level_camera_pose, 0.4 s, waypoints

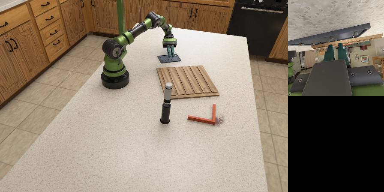R 198 739 1283, 9 53 -84, 99 0 11, 14. Camera 772, 1 66 75, 100 -1 0
R549685571509553416599500511014

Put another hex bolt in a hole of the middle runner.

R550688570509553416599500510014
